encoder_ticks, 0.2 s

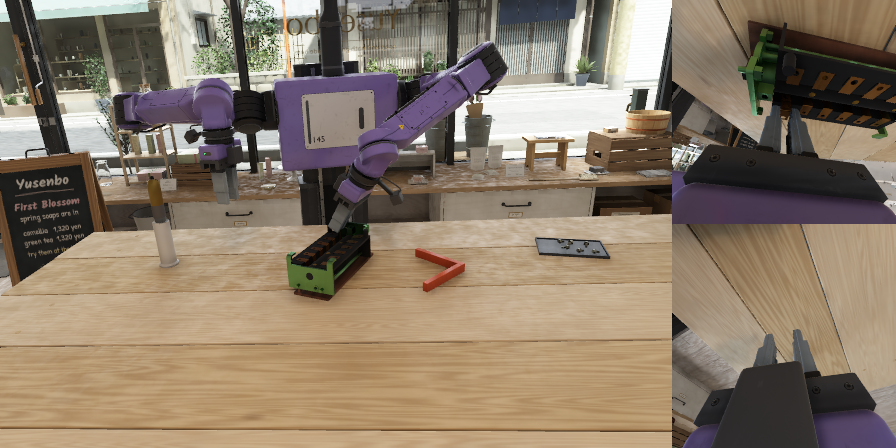R joints 124 81 66 130 -41 -116 27, 380 -299 182, 0 1 -100, 87 -50 -1, 26. L joints 112 17 58 99 -24 -57 -57, 402 -57 98, -29 -42 -86, 82 -57 0, 14. Torso joints 675. Base. Camera 1412 -186 475, -93 12 -35, 14 99 -6
3460,2971,2800,3526,1577,731,2350,26,3317,2244,2708,3177,1776,1402,1400,14,675,0,0,2048

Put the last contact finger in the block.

3460,2971,2800,3527,1577,730,2350,26,3314,2237,2702,3176,1767,1411,1400,12,675,0,0,2048
